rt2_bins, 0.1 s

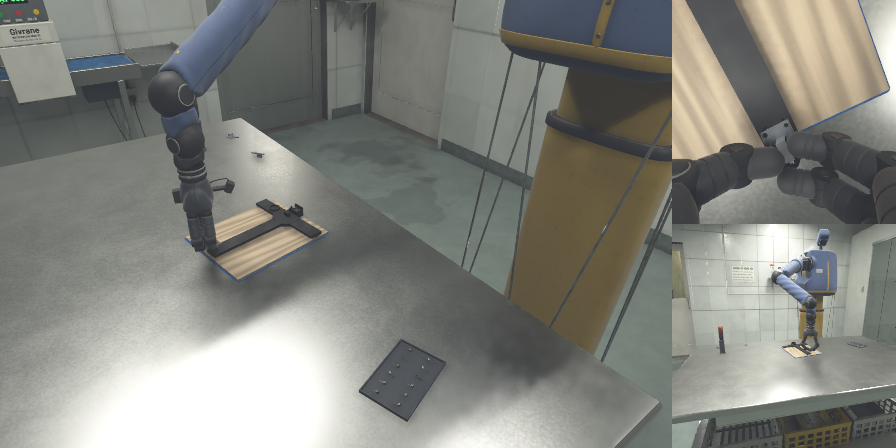R 819 -408 47, -1 1 -100, 34 94 0, 0, tips 0 -11 159, 15 11 161, -15 6 158. Base. Camera 1065 495 669, -48 -69 -54, -82 57 0

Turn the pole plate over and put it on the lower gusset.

0 128 127 125 128 128 127 255 128 128 128 128 128 128 128 128 128 128 128 128
